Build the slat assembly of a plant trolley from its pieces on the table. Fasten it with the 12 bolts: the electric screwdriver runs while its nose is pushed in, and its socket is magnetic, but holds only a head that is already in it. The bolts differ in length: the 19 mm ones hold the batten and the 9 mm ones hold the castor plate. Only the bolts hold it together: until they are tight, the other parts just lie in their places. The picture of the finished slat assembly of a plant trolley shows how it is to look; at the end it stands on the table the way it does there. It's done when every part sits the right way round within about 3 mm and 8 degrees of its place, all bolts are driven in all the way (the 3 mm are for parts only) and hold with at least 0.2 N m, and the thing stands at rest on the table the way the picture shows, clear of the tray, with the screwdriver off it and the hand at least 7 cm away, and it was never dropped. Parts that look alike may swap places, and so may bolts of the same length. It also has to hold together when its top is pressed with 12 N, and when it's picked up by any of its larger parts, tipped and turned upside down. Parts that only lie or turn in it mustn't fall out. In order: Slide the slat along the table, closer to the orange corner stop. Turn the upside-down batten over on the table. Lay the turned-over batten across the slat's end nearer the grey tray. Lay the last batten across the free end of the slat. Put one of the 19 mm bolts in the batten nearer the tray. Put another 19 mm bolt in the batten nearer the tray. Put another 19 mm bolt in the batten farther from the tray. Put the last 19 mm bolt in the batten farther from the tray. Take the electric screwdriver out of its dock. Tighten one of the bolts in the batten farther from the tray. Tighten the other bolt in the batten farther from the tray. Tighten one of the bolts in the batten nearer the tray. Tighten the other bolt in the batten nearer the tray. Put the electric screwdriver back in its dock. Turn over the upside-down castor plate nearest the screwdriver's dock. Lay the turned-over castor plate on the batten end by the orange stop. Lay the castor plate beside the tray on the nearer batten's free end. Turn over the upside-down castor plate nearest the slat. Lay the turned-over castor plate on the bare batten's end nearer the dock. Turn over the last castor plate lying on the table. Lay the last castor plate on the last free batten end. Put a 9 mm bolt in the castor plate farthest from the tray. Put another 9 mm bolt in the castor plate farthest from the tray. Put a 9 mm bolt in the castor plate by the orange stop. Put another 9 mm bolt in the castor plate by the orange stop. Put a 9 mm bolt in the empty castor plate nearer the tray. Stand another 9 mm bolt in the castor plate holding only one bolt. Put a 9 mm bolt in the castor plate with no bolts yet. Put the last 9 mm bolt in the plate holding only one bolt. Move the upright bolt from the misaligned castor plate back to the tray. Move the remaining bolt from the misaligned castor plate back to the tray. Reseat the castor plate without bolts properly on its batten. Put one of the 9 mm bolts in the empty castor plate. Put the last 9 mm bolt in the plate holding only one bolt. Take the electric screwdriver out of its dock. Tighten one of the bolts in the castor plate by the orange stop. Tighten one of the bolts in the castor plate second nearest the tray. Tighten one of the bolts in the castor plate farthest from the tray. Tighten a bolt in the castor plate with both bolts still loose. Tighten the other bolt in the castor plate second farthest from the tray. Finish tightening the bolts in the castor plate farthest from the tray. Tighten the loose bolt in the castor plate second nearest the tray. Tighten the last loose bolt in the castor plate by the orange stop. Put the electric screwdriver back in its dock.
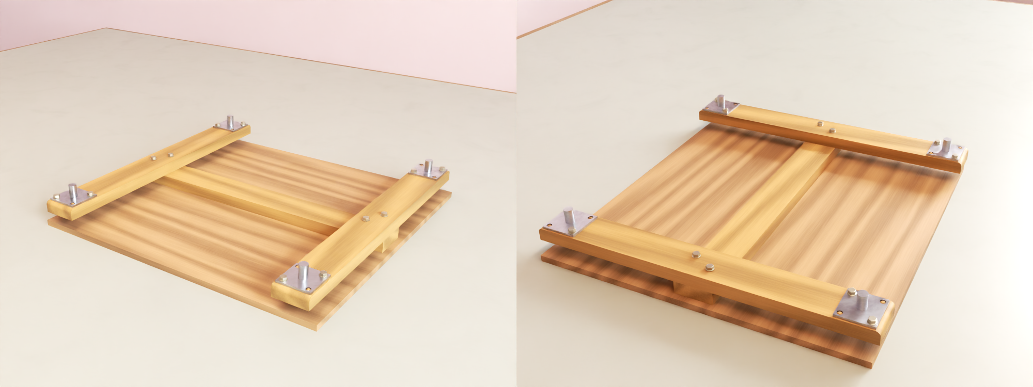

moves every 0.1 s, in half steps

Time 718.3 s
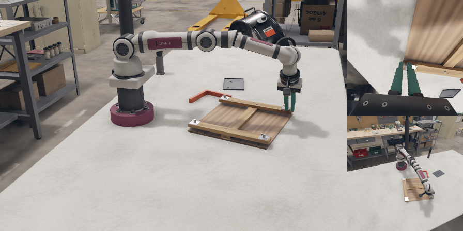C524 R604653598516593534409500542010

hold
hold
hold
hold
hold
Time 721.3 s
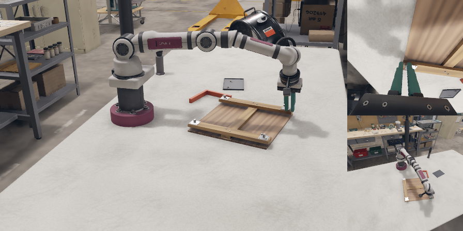C524 R604653598516593534409500542010

hold
hold
hold
hold
hold
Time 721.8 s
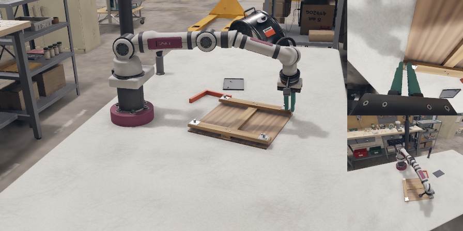C524 R604653598516593534409500542010

hold
hold
hold
hold
hold
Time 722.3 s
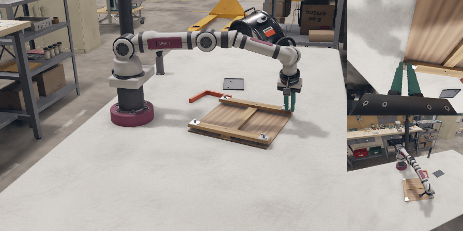C524 R604653598516593534409500542010

hold
hold
R498498501
R498492501
R497482497
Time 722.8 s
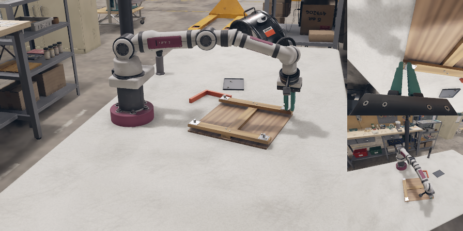C524 R604652598516593534409500542010

R496474495498500501504
R497466503496498501500
R495462516495494504500
R489466537490488507500
R484472562484480509500
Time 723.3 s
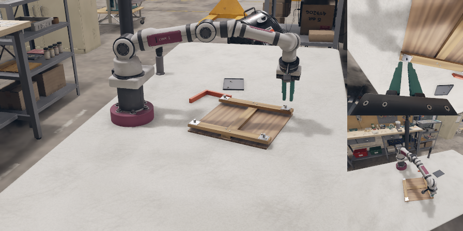C524 R602643603511595528407500537014

R480484577478474511500
R477494587474472512505
R473500593472470511500
R471502595471468509503
R469502594471466507500
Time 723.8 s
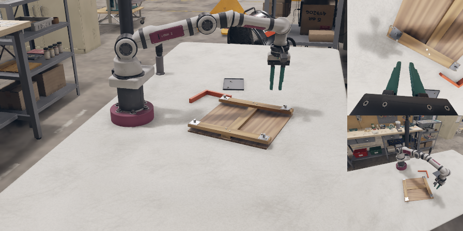C524 R595642626498600505401497510022

R468504590468466506500
R467506588468466504500
R469506587468466499503
R467506588468464498500
R468506590467464496500
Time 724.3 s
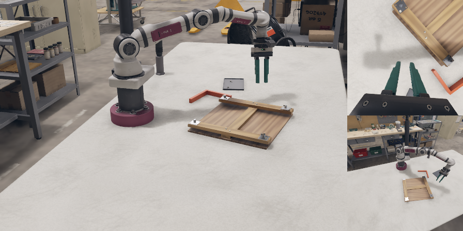C524 R586643650502596474402496479025

R465508589468464493500
R466510586472464490500
R466512586473466488500
R466516586474466485500
R466516586476464484500
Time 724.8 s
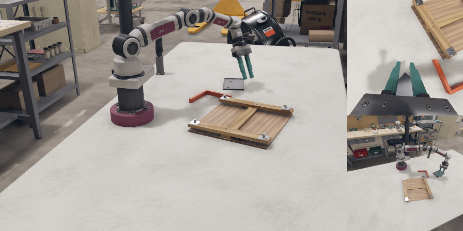C524 R576646673525585453414497449025

R465516589476466484500
R463516589479466481500
R463516587481466481500
R463518583484468482500
R465520574486472483500
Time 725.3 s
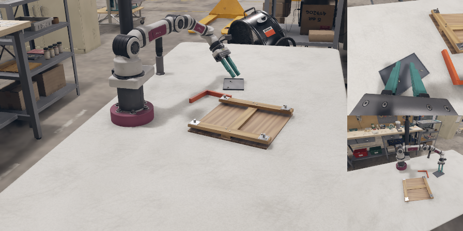C524 R566651695552569451432499426025

R474518557492480488500
R482514537496486493500
R491508519499492496500
hold
R500500500500500500500
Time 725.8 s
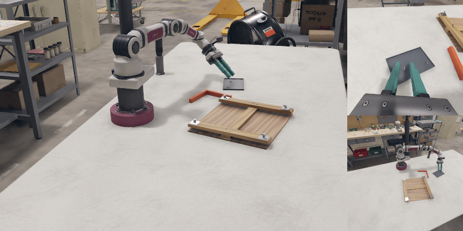C524 R563653702560565454439500421025

R500500500
hold
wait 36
R500500500500500500496
R500502500
R500506500500500500488
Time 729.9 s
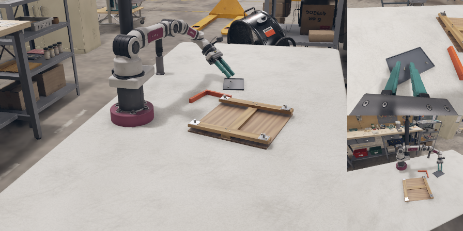C524 R563653702560565453439499421021

R500512500
R502516499
R502516499
R502514499
R500514500
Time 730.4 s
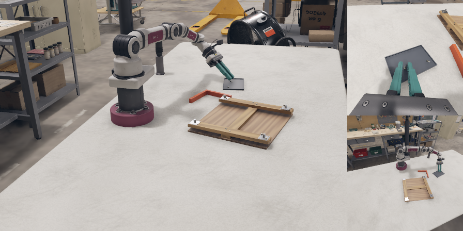C524 R563657702560565453439499421013

R501512502500500500503
R501510502
R500508500
R500504500500500500497
R500504500
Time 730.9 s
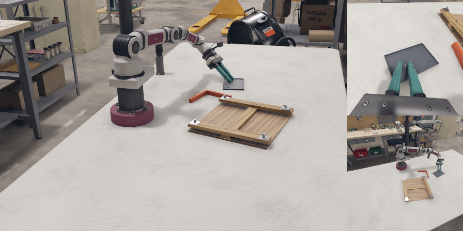C524 R563659702560565453439499421016

hold
R500504500500500500506
hold
hold
hold
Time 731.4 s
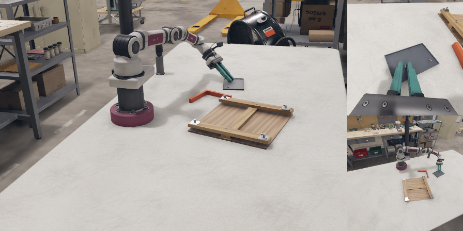C524 R563659702561564453439500421012

hold
hold
hold
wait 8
R499504498500500500488
hold
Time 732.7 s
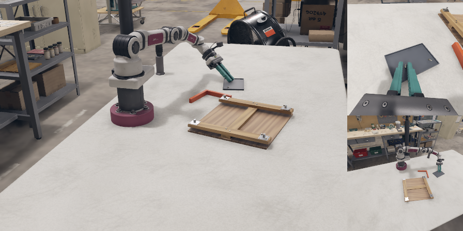C524 R563659702561564453439500421012

hold
hold
hold
hold
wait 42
R500502500
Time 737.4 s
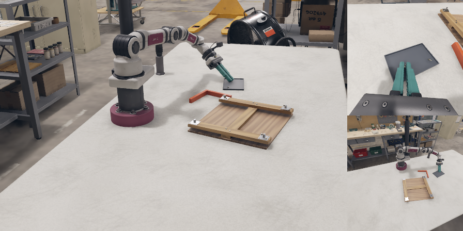C524 R563659702561564453439500421006

R499494498
R499486498
R501472496501502502500
R502464487503504503500
R502462472504506505500
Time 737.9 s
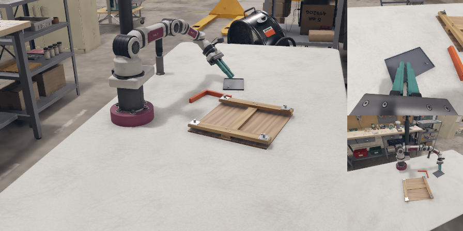C524 R563653700559566453438500421006

R498464453507510508500
R496466428510514512500
R493470410513518515500
R490474402516520516500
R487478399516522516500
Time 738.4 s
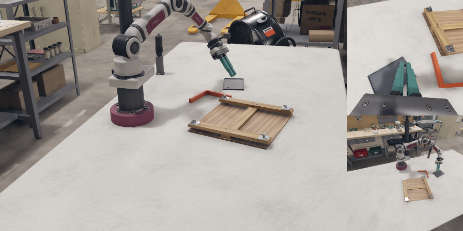C524 R562645680545577455428502430006

R485482400515522514500
R486486402517522514500
R481488401519522513500
R479488402519520513500
R476488403519520513500
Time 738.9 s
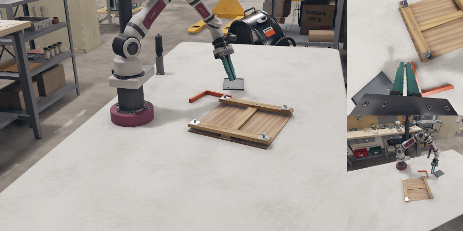C524 R558642653528589463416504445006

R472488404519520513500
R470488405518522511500
R469490407520522510500
R465492408520520510500
R463492409521520508500
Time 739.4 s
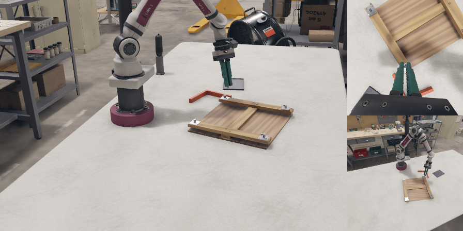C524 R549639629514597478408505462006

R459494410521520508500
R457498411521522508500
R455500409523522505500
R453500412523520505500
R450498415523520505500
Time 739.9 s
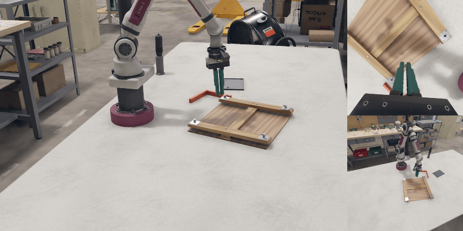C524 R538638605507600499402506482006

R449498418524522503500
R448502420524522503500
R446506423523522501500
R446510423525522500500
R445514425525522499500
